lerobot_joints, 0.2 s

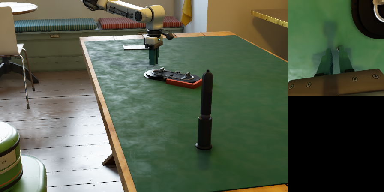R joints -62 63 110 115 122 85 -22, 764 45 25, 0 0 -100, -60 -80 0, 19. Torso joints 435. Base. Camera 336 -1912 578, 18 92 -34, 98 -19 0
{"j1.pos": -62.3, "j2.pos": 63.2, "j3.pos": 109.6, "j4.pos": 114.8, "j5.pos": 122.4, "j6.pos": 85.4, "j7.pos": -21.7, "grip.pos": 20, "t1.pos": 434.7, "forward.pos": 0.0, "left.pos": 0.0, "turn_left.pos": 0.0}

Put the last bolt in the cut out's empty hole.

{"j1.pos": -63.0, "j2.pos": 60.5, "j3.pos": 107.9, "j4.pos": 115.0, "j5.pos": 123.8, "j6.pos": 88.1, "j7.pos": -35.0, "grip.pos": 20, "t1.pos": 434.7, "forward.pos": 0.0, "left.pos": 0.0, "turn_left.pos": 0.0}
